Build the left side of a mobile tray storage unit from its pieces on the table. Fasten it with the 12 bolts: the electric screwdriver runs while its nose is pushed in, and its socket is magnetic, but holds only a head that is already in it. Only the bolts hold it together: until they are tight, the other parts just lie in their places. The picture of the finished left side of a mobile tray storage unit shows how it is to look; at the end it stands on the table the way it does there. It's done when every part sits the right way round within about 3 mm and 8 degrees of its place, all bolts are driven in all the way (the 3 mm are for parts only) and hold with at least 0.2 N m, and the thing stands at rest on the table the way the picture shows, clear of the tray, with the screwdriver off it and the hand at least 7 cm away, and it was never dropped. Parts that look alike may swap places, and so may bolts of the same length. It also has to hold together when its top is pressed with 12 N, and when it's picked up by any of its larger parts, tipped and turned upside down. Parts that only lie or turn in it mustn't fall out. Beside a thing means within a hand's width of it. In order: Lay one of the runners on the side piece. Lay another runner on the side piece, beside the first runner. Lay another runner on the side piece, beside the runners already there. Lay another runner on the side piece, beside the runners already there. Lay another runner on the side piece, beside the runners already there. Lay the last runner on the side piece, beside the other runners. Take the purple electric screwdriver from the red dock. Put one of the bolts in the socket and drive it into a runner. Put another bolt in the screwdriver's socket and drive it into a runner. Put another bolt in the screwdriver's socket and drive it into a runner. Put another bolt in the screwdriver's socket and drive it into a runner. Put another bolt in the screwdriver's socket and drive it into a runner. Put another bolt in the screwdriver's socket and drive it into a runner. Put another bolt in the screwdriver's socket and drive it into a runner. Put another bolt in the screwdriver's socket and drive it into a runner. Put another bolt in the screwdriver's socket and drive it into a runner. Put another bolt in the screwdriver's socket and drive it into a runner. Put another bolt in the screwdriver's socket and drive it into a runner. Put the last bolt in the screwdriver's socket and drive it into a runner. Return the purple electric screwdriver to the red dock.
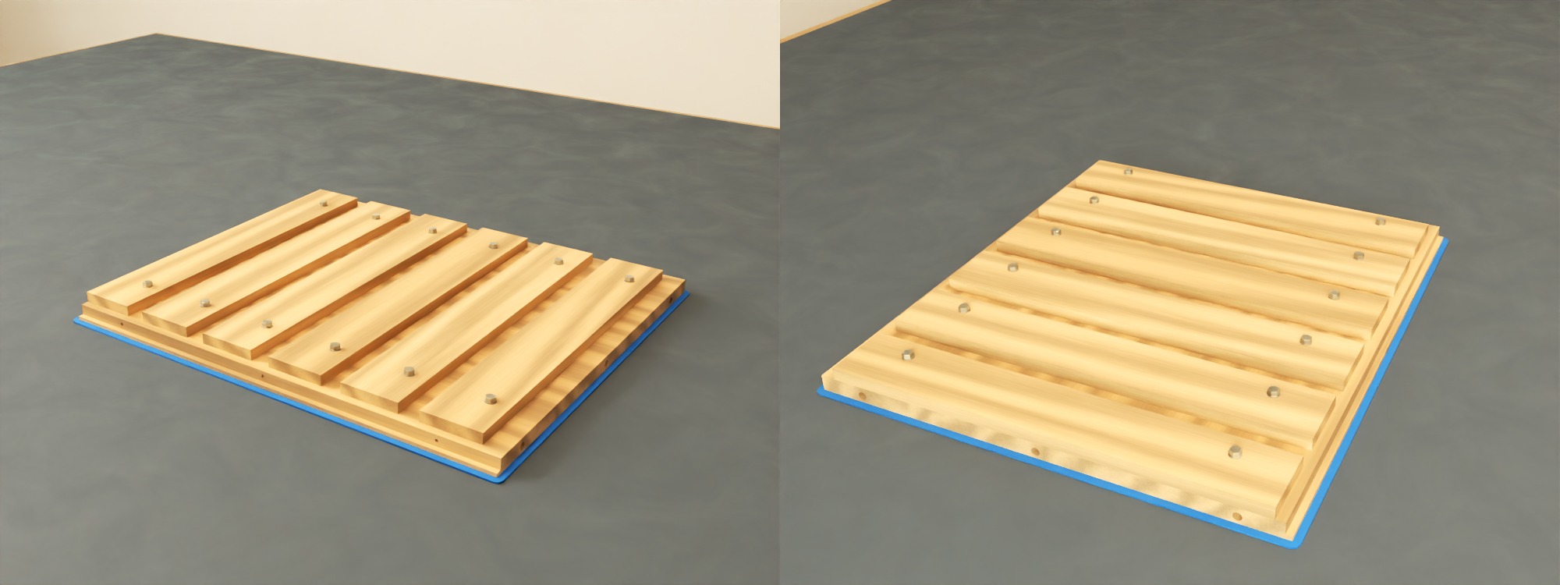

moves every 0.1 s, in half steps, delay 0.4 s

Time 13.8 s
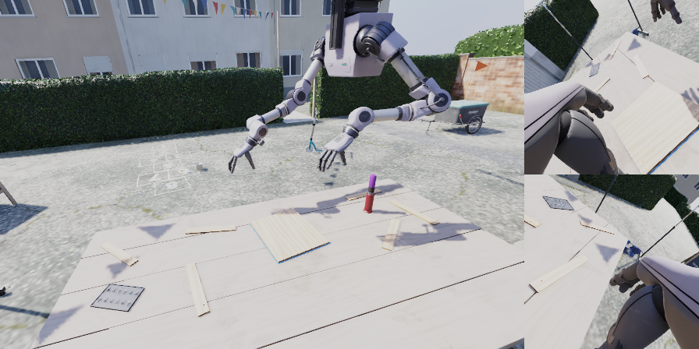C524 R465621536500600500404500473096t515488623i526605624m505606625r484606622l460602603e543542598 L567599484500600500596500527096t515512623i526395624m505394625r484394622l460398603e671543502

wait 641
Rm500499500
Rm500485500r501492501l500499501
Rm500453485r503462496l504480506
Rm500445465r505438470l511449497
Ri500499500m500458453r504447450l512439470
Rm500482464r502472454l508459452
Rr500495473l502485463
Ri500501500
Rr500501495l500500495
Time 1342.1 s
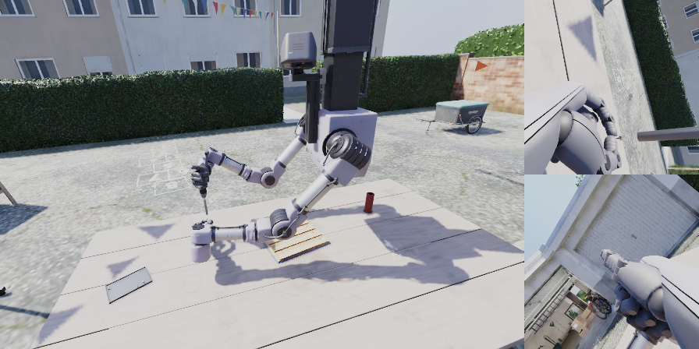C524 R442600463576495435435493424000t565596580i521535564m505532558r489529554l473537567e498631527 L429659474534492594583456466000t516459608i521448609m505456567r488458559l472461554e513635431

B490470569
B491475560
B493480548
B495486536
B498492519
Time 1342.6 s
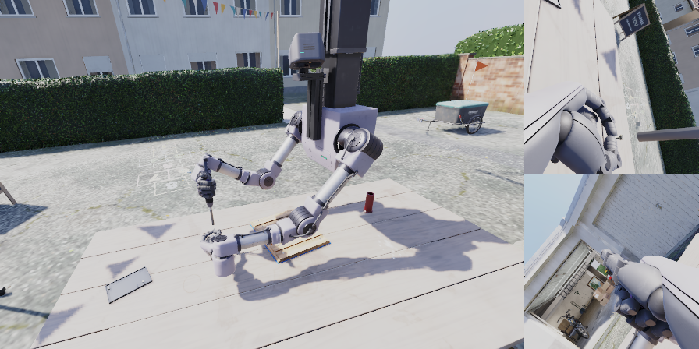C524 R457600446591495459459493409000t565596580i521535564m505532558r489529554l473537567e493631523 L442660453507492599589455490000t516459608i521448609m505456567r488458559l472461554e533635435

B498496510
B496496513
B491492528
B486487544
B482483557
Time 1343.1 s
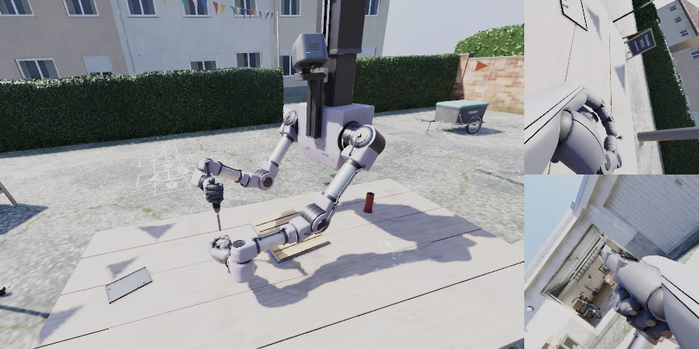C524 R463600441595495468468493406000t565596580i521535564m505532558r489529554l473537567e491632521 L447659447497492600590456499000t516459608i521448609m505456567r488458559l472461554e541635438

B479479566
B477477573
B476476577
B477477576
B479478570
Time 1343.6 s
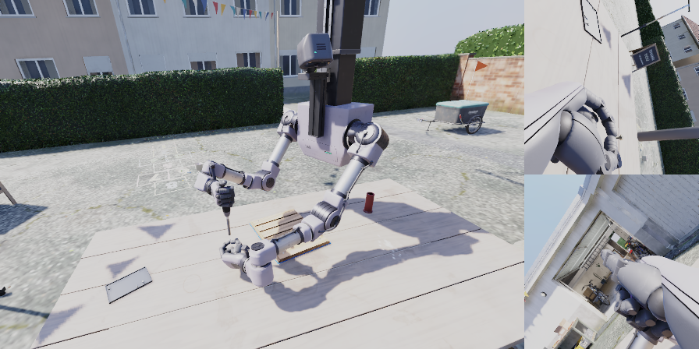C524 R479600434598495483483493402000t565596580i521535564m505532558r489529554l473537567e494631518 L462659437482492598589455513000t516459607i521448609m505456567r488458559l472461554e556635443

B481481562
B485485549
B489489536
B494494521
hold
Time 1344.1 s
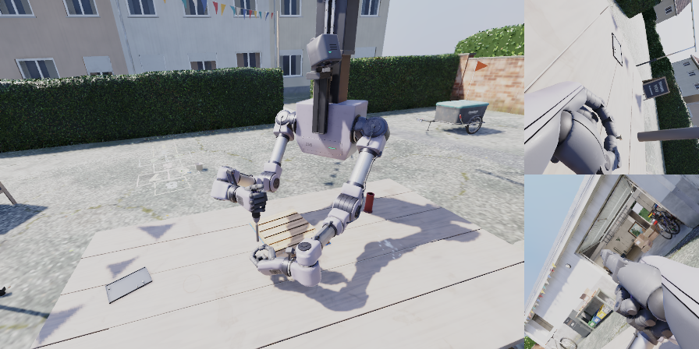C524 R506600429599495509509493401000t565596580i521535564m505532559r489529554l473537567e499631514 L490660428457492590582455535000t516459607i521448609m505456567r488458559l472461554e579635457

hold
hold
hold
hold
hold
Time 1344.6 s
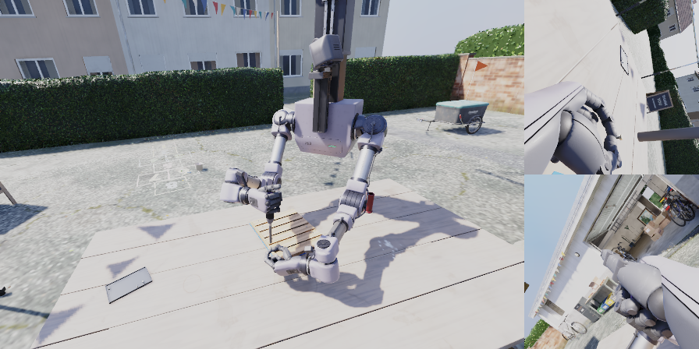C524 R514600428599495516516493401000t565596580i521535564m505532559r489529554l473537567e501632513 L497659426451492587580456541000t516459607i521448609m505456567r488458559l472461554e584635462

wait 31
Lt500497499i500502499
L500498500
L500496500
L500496500498502501500i500503499
L498496500
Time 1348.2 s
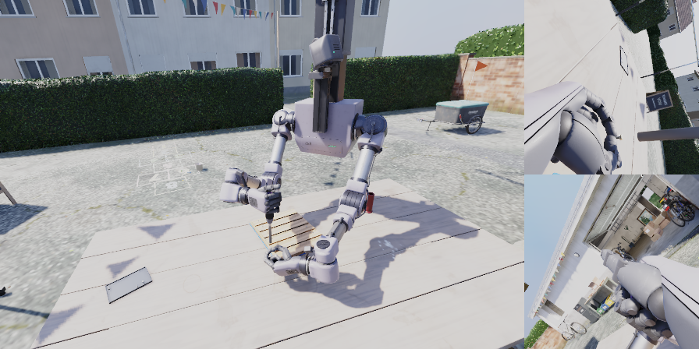C524 R514600428599495516516493401000t565596580i521535564m505532559r489529554l473537567e501632513 L497659426451492587580455541000t516459607i521448609m505456567r488458559l472461554e584635462

L498496500
L500496500500502502500i500503498
L500496502
L500494500
L498494500498502500500
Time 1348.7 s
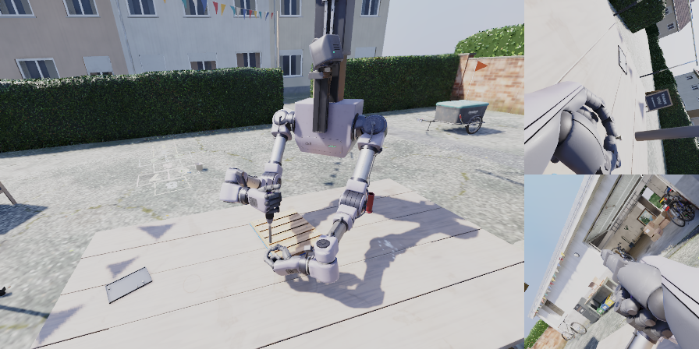C524 R514600428599495516516493401000t565596580i521535564m505532559r489529554l473537567e501632513 L497659426452493587580456541000t515459608i521448609m505456567r488458559l472461554e584634462

L500496500498502501500
hold
hold
hold
hold
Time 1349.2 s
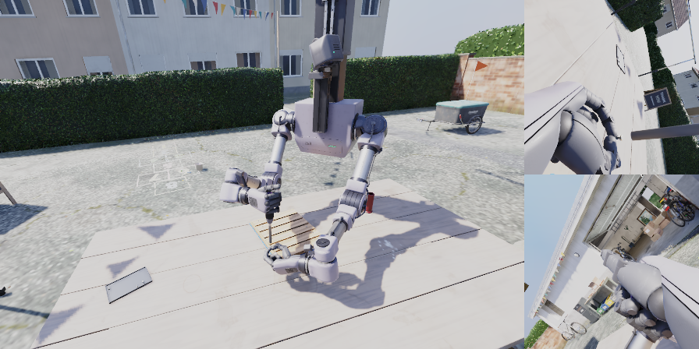C524 R514600428599495516516493401000t565596580i521535564m505532559r489529554l473537567e501632513 L497657427453493588582458540000t515459608i521448609m505456567r488458559l472461554e583634461

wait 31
L498496500504496501500
L498492500510494502500
L500490500
L500490500
L498492500
L498492500
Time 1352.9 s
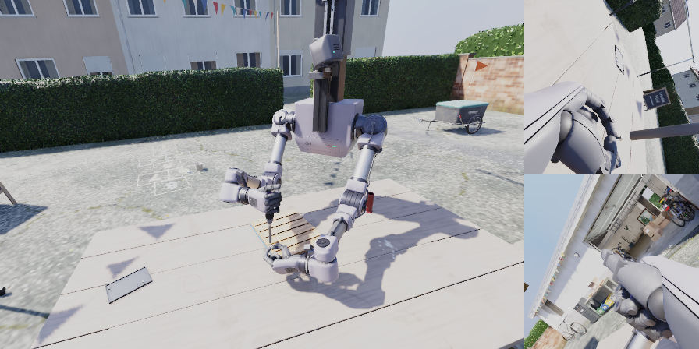C524 R514600428599495516516493401000t565596580i521535564m505532559r489529554l473537567e501632513 L497656427452490587581458540000t515459608i521448609m505456567r488458559l472461554e584635462

L500494500
L500496500
Rl500500498 L500496500
hold
L500498500
